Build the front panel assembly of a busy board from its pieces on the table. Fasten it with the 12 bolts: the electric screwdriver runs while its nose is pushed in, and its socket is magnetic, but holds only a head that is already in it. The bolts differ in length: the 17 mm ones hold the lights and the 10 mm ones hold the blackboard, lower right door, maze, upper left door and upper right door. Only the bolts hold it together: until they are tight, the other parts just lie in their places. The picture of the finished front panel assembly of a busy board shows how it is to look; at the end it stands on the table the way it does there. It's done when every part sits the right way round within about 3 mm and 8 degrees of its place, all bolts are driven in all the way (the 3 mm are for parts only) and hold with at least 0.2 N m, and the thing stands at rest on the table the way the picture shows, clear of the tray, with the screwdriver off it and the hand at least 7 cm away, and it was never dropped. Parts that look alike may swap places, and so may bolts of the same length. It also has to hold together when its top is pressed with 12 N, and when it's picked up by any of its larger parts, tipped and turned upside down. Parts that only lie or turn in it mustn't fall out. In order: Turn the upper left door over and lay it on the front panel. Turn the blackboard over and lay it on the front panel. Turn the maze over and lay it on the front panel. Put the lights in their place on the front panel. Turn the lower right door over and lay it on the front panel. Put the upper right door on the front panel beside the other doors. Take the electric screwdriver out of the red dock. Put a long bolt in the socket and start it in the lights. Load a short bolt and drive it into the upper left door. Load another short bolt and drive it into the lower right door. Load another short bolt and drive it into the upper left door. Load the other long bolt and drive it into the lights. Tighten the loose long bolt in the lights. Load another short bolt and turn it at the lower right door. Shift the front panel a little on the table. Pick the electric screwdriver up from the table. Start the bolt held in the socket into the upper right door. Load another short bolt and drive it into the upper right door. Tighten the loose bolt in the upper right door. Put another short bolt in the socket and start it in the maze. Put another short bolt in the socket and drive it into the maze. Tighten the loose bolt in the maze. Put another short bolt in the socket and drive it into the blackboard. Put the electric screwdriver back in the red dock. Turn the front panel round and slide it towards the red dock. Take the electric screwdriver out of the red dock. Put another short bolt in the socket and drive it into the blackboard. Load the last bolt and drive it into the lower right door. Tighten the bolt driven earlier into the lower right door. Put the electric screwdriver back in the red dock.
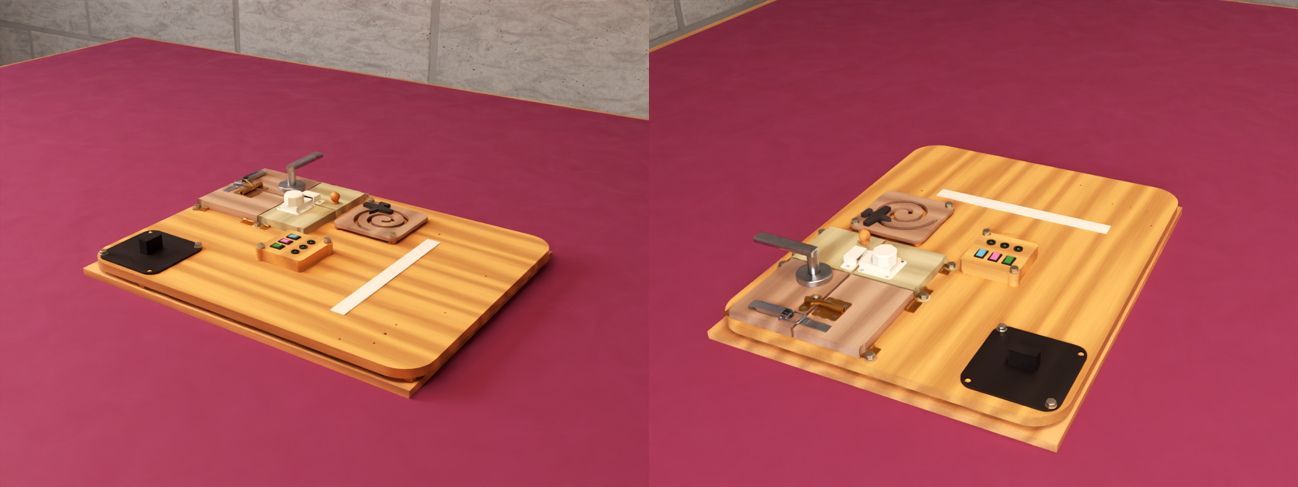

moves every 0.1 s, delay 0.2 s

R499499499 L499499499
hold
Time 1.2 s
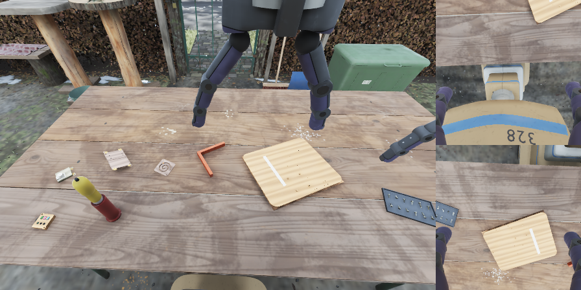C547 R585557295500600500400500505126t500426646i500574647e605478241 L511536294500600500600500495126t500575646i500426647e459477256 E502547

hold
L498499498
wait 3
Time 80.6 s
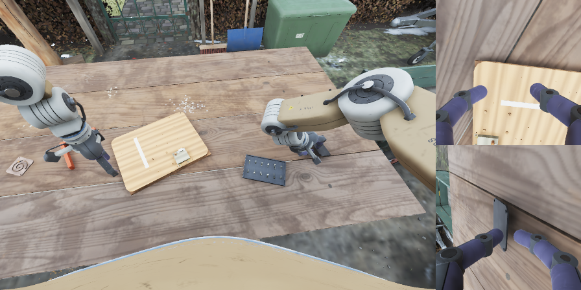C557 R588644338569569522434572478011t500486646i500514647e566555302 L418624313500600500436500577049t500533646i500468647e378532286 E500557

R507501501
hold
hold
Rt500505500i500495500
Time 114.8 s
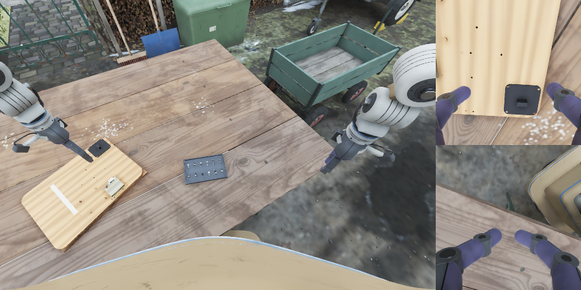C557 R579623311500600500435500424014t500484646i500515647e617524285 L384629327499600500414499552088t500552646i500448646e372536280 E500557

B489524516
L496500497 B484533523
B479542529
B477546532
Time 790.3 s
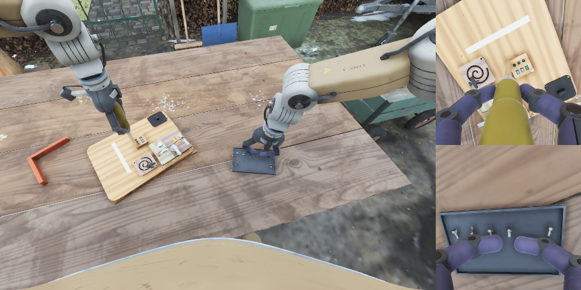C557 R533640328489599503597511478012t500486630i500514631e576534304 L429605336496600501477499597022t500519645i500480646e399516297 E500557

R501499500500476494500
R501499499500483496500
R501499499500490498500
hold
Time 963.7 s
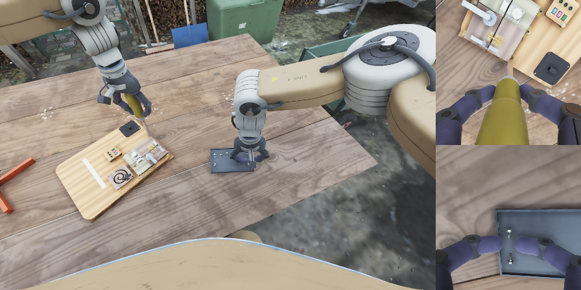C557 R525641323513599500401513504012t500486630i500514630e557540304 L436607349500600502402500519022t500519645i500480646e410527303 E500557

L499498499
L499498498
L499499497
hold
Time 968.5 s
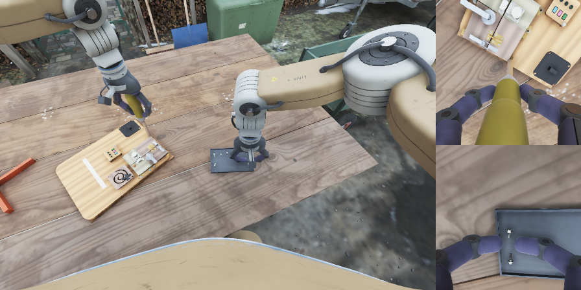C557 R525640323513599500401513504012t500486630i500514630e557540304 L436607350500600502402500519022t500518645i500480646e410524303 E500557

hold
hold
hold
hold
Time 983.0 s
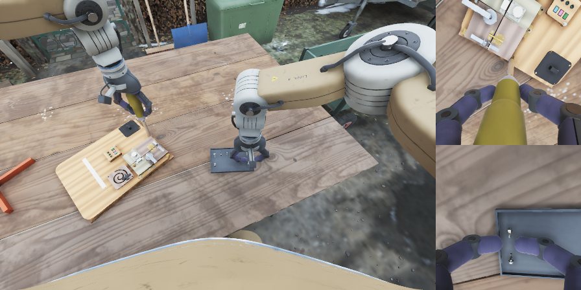C557 R525640323513599500401513504012t500486630i500514630e557540304 L437607350501600502402500519022t500519645i500480646e411522303 E500557

hold
hold
hold
hold
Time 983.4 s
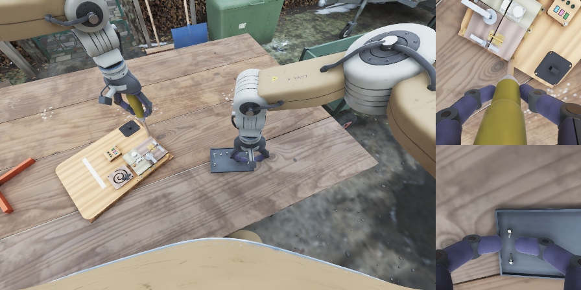C557 R525640323513599500401513504012t500486630i500514630e557540304 L437607350501600502402500519022t500518645i500480646e410522303 E500557

hold
hold
hold
hold
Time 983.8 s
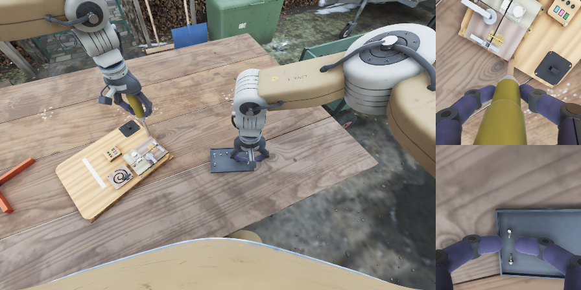C557 R525640323513599500401513504012t500486630i500514630e556540304 L437607350501600502402500519022t500518645i500480646e411522303 E500557

hold
hold
hold
hold
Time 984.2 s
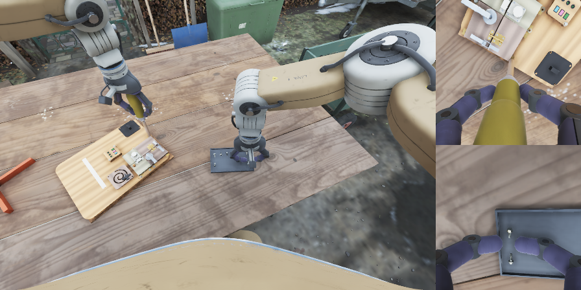C557 R525640323513599500401513504012t500486630i500514630e557540304 L437607350501600502402500519022t500518645i500480646e411522303 E500557

L500500498
L500499498
L500498498
L500498498
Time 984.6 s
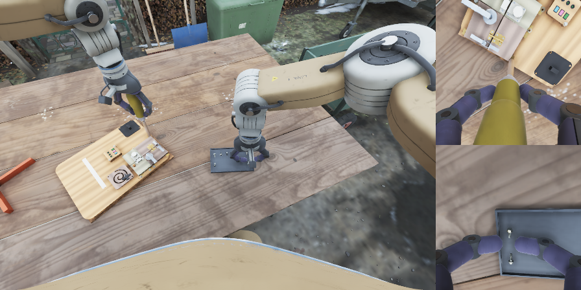C557 R525640323513599500401513504012t500486630i500514630e557540304 L437607350501600502402500519022t500518645i500480646e411522303 E500557

hold
L500499498
hold
hold
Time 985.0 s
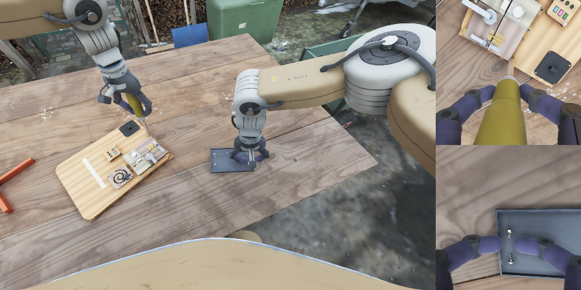C557 R525640323513599500401513504012t500486630i500514630e557540304 L437607350501600502402500519022t500519645i500480646e410522302 E500557

hold
hold
hold
hold
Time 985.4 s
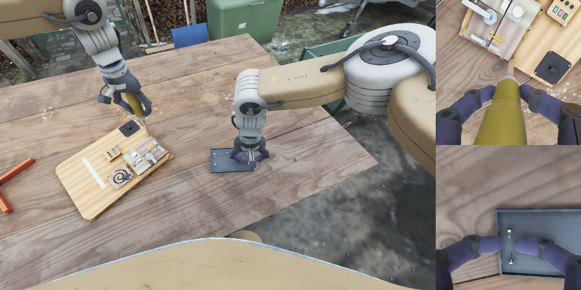C557 R525640323513599500401513504012t500486630i500514630e557540304 L436607350501600502402500519022t500519645i500480646e410522302 E500557

hold
hold
L501499498
hold
Li500545471
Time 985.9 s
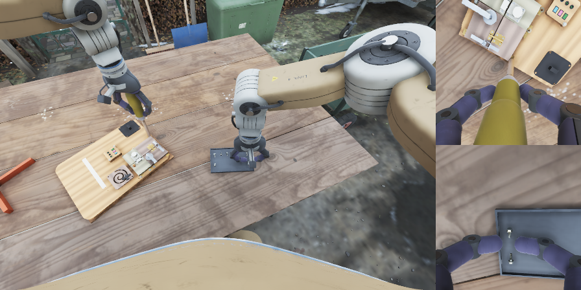C557 R525640323513599500401513504012t500486630i500514630e557540304 L436606350501600502402500519022t500519645i500480646e410522302 E500557

hold
hold
hold
hold
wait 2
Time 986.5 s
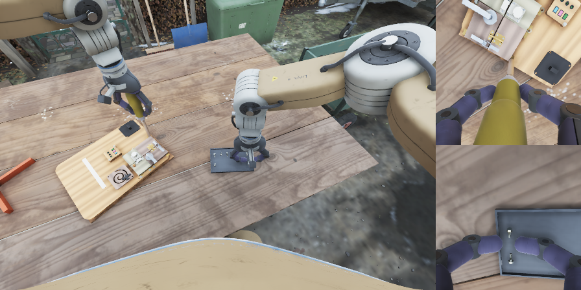C557 R525640323513599500401513504012t500486630i500514630e557540304 L437607350501600502402500519022t500519645i500480646e411522302 E500557

hold
hold
hold
hold
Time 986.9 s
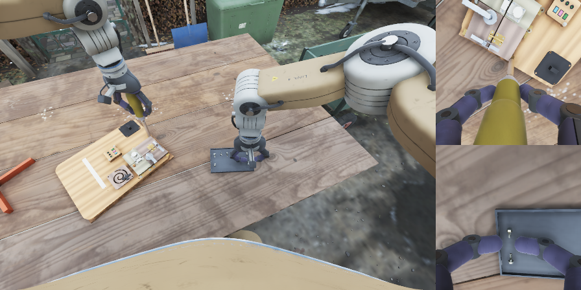C557 R525640323513599500401513504012t500486630i500514630e557540304 L437607350501600502402500519022t500519645i500480646e410522302 E500557

hold
hold
hold
hold
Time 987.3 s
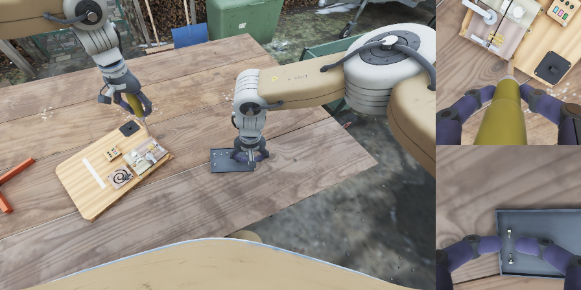C557 R525640323513599500401513504012t500486630i500514630e557540304 L437607350501600502402500519022t500519645i500480646e411522302 E500557

hold
hold
hold
hold
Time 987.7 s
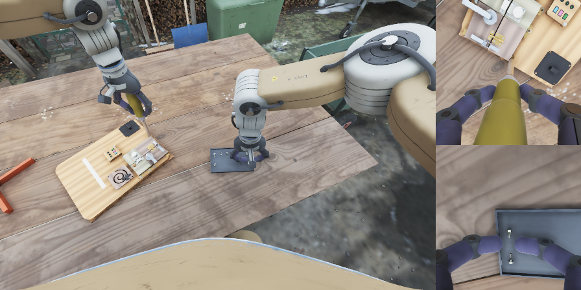C557 R525640323513599500401513504012t500486630i500514630e557540304 L437607350501600502402500519022t500519645i500480646e411522302 E500557

hold
hold
hold
hold
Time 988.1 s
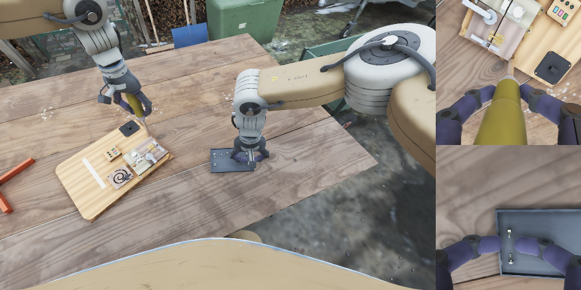C557 R525640323513599500401513504012t500486630i500514630e557540304 L437607350501600502402500519022t500519645i500480646e411522302 E500557

hold
hold
hold
hold
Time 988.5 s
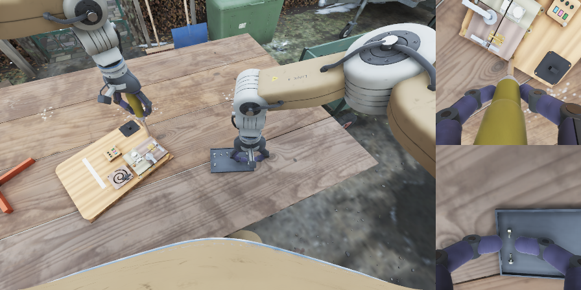C557 R525640323513599500401513504012t500486630i500514630e557540304 L437607350501600502402500519022t500519645i500480646e411522302 E500557

hold
hold
hold
hold
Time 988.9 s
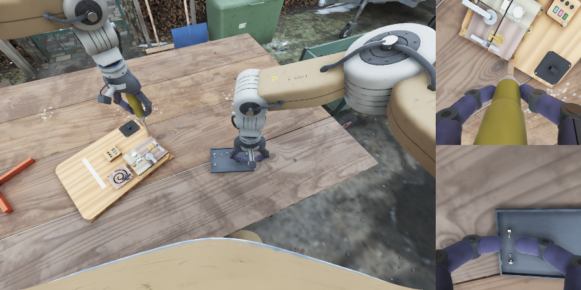C557 R525640323513599500401513504012t500486630i500514630e557540304 L437607350501600502402500519022t500519645i500480646e411522302 E500557

hold
hold
hold
hold
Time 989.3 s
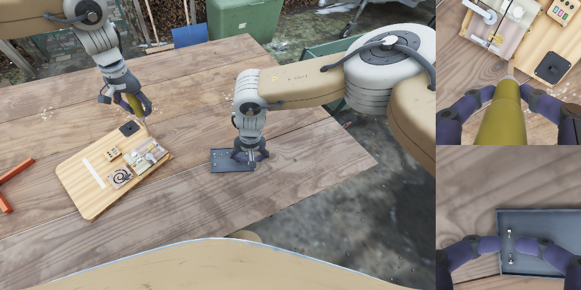C557 R525640323513599500401513504012t500486630i500514630e557540304 L437607350501600502402500519022t500519645i500480646e411522302 E500557

hold
hold
hold
hold
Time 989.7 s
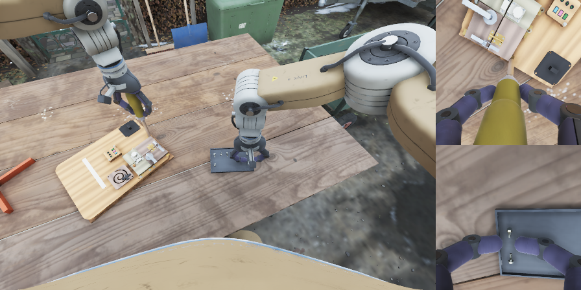C557 R525640323513599500401513504012t500486630i500514630e557540304 L437607350501600502402500519022t500519645i500480646e411522302 E500557

hold
hold
hold
hold
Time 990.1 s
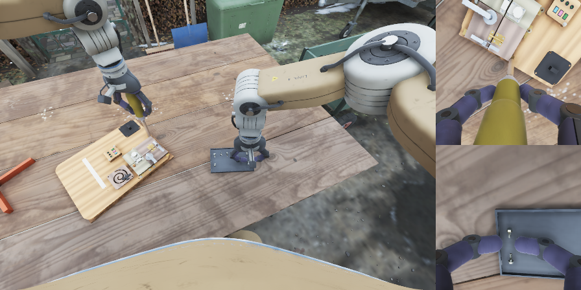C557 R525640323513599500401513504012t500486630i500514630e557540304 L437607350501600502402500519022t500519645i500480646e411522302 E500557

hold
hold
hold
hold
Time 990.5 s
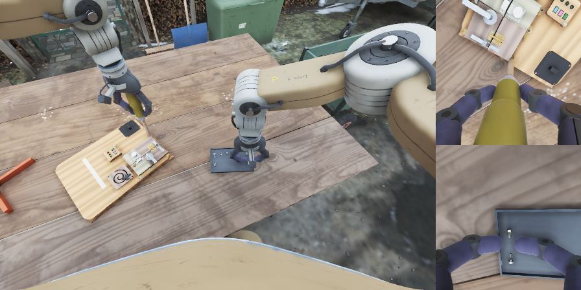C557 R525640323513599500401513504012t500486630i500514630e557540304 L437607350501600502402500519022t500519645i500480646e411522302 E500557

hold
hold
hold
hold
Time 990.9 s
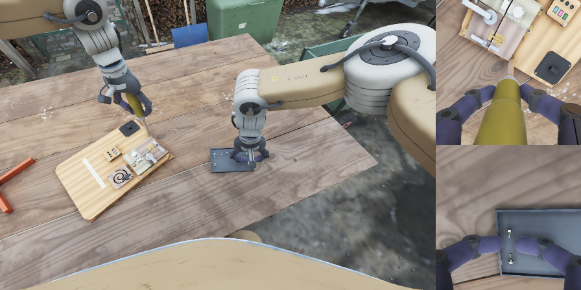C557 R525640323513599500401513504012t500486630i500514630e557540304 L437607350501600502402500519022t500519645i500480646e411522302 E500557

hold
hold
hold
hold
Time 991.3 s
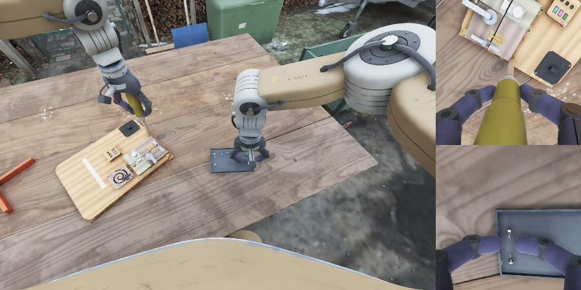C557 R525640323513599500401513504012t500486630i500514630e557540304 L437607350501600502402500519022t500519645i500480646e411522302 E500557

hold
hold
hold
hold
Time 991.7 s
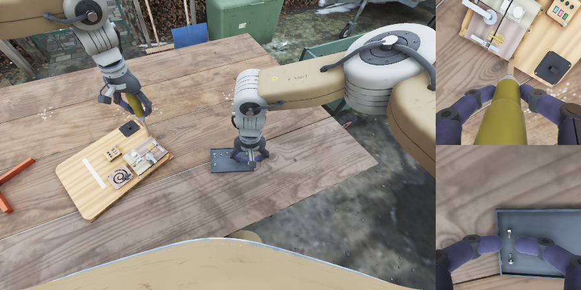C557 R525640323513599500401513504012t500486630i500514630e557540304 L437607350501600502402500519022t500519645i500480646e411522302 E500557

hold
hold
hold
hold
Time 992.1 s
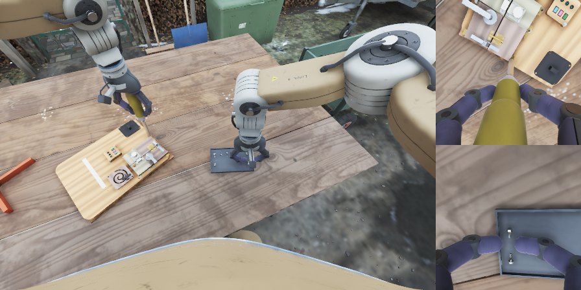C557 R525640323513599500401513504012t500486630i500514630e557540304 L437607350501600502402500519022t500519645i500480646e411522302 E500557

hold
hold
hold
hold
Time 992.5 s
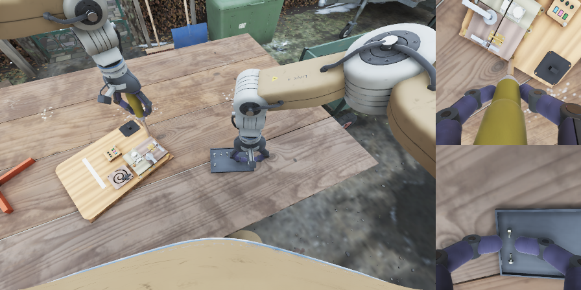C557 R525640323513599500401513504012t500486630i500514630e557540304 L437607350501600502402500519022t500519645i500480646e411522302 E500557

hold
hold
hold
hold
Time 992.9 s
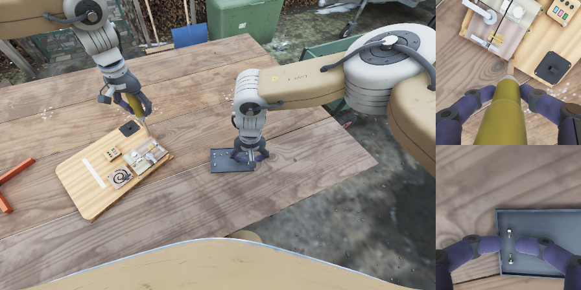C557 R525640323513599500401513504012t500486630i500514630e557540304 L437607350501600502402500519022t500519645i500480646e411522302 E500557

hold
hold
hold
hold
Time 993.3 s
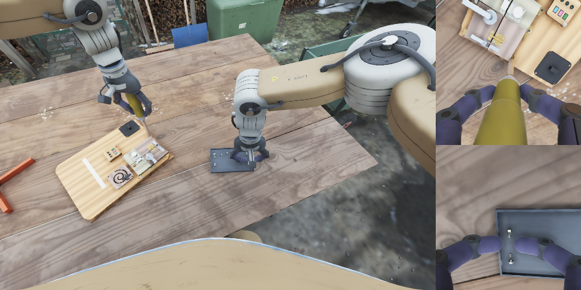C557 R525640323513599500401513504012t500486630i500514630e557540304 L437607350501600502402500519022t500519645i500480646e411522302 E500557

hold
hold
hold
hold
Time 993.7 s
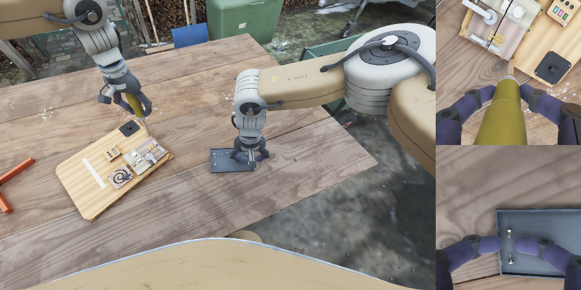C557 R525640323513599500401513504012t500486630i500514630e557540304 L437607350501600502402500519022t500519645i500480646e411522302 E500557

hold
Lt500472487
hold
hold
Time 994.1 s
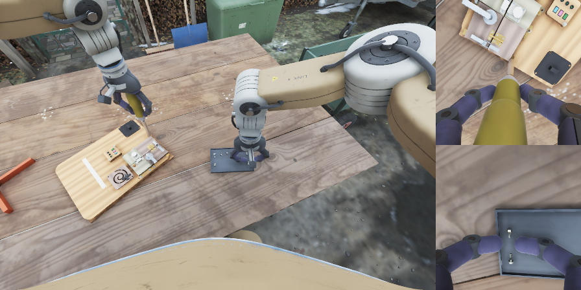C557 R525640323513599500401513504012t500486630i500514630e557540304 L437607350501600502402500519022t500519645i500480646e411522302 E500557

Lt500472486
hold
hold
hold
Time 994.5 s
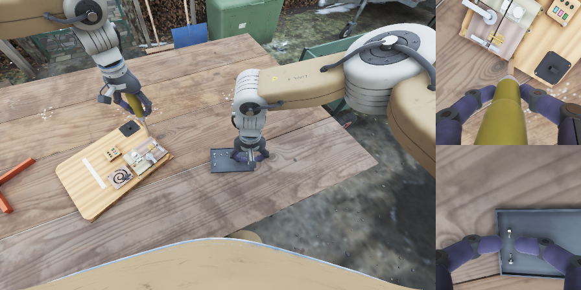C557 R525640323513599500401513504012t500486630i500514630e557540304 L437606350501600502402500519022t500519645i500480646e411522302 E500557

hold
hold
hold
hold
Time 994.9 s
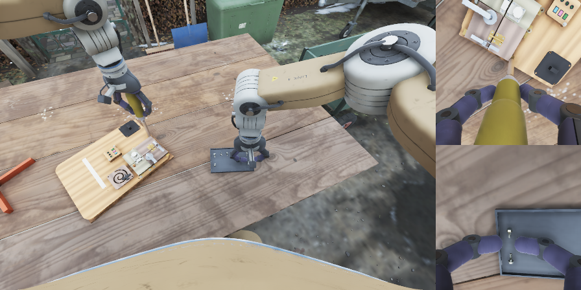C557 R525640323513599500401513504012t500486630i500514630e557540304 L437606350501600502402500519022t500519645i500480646e411522302 E500557

hold
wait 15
L500499498
hold
L499499498
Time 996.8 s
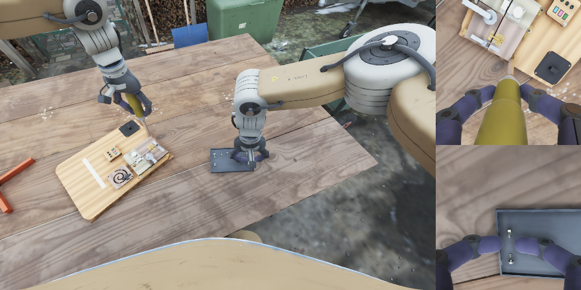C557 R525640323513599500401513504012t500486630i500514630e557540304 L437606350501600502402500519022t500519645i500480646e411522302 E500557

L499499498
L499498498
L498499498
hold
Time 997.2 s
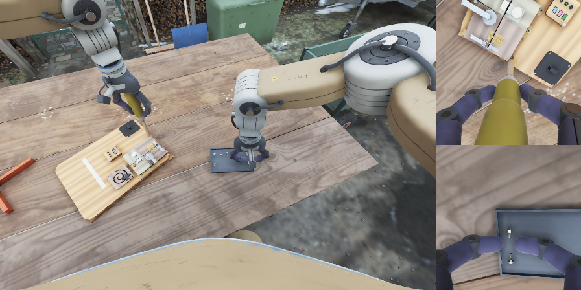C557 R525640323513599500401513504012t500486630i500514630e557540304 L436606350501600502402500519022t500519645i500480646e410522302 E500557

L499498497
L499499497
L499499498
hold
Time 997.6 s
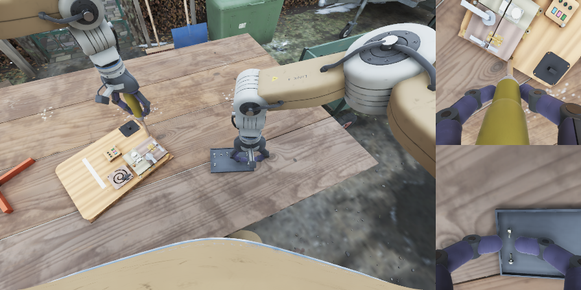C557 R525640323513599500401513504012t500486630i500514630e557540304 L436606349501600502402501519022t500519645i500480646e409522302 E500557

hold
hold
hold
hold
Le504510503
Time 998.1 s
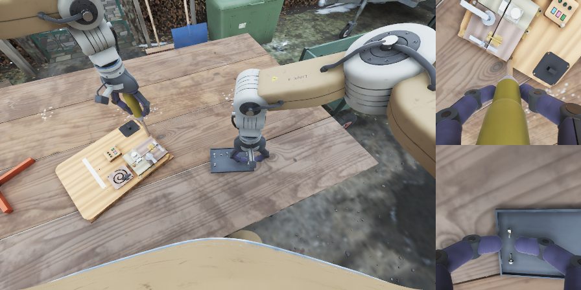C557 R525640323513599500401513504012t500486630i500514630e557540304 L435606349501600502402501519022t500519645i500480646e409522302 E500557

hold
hold
hold
hold
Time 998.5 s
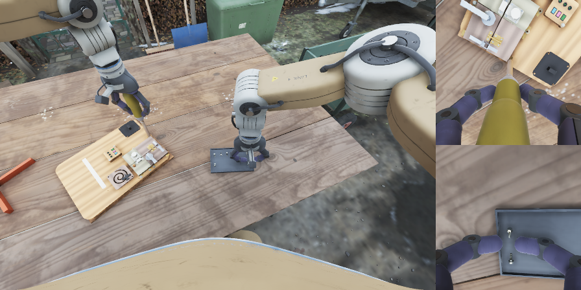C557 R525640323513599500401513504012t500486630i500514630e557540304 L435606349501600502402501519022t500519645i500480646e409524302 E500557

hold
hold
hold
hold
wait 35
